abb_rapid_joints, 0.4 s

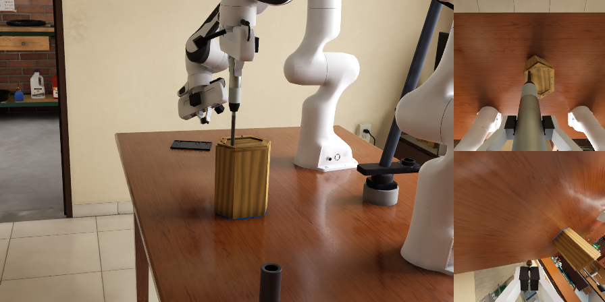R joints -94 6 69 148 36 54 -92, 434 -448 148, 0 62 -79, -63 61 48, 2. L joints -31 -18 62 117 17 72 24, 471 44 399, 1 0 -100, 0 -100 0, 31. Camera 860 1435 626, -25 -92 -29, -97 25 3
T_ROB_R: MoveAbsJ [-94.4,6.3,68.5,147.6,35.9,54.0,-91.9], vmax, fine, tool0;
T_ROB_R: g_MoveTo 2.2;
T_ROB_L: MoveAbsJ [-30.9,-18.4,62.0,117.3,16.7,71.6,24.5], vmax, fine, tool0;
T_ROB_L: g_MoveTo 31.2;

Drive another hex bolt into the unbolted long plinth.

T_ROB_R: MoveAbsJ [-92.0,2.4,69.8,148.7,48.8,64.5,-68.2], vmax, fine, tool0;
T_ROB_R: g_MoveTo 4.1;
T_ROB_L: MoveAbsJ [-31.0,-18.3,62.2,117.6,16.5,71.4,24.5], vmax, fine, tool0;
T_ROB_L: g_MoveTo 21.5;
